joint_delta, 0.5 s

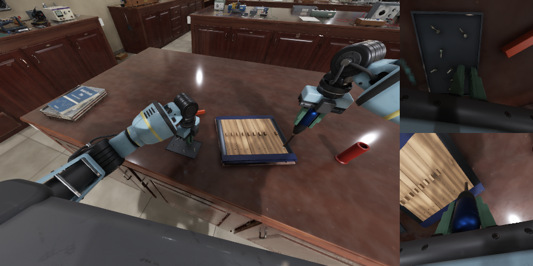R joints 115 39 -76 78 -95 101 -132, 600 -278 186, -1 0 -100, -17 -99 0, 35. L joints 81 20 -53 82 51 -104 114, 561 141 15, 0 0 -100, 93 -37 0, 10. Torso joints 382. Base. Head 12 50. Camera 199 15 521, 63 13 -76, 20 -98 0

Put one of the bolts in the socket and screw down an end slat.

R498500500502499498501490 L499501500501499502500491 B500500500
